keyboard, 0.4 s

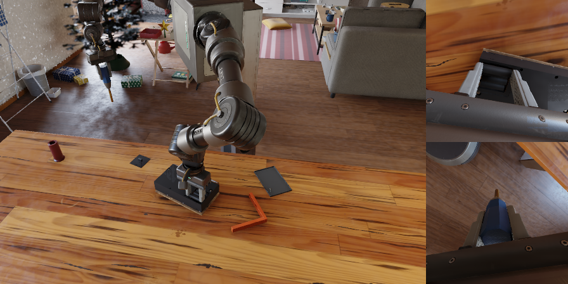R -521 631 1316, 1 100 0, -78 1 -62, 34. L -76 811 725, 0 100 0, -85 0 53, 47. Base. Camera 892, -1 62 78, 100 2 0

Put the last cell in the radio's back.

R> x34 L> f5 w1 x9
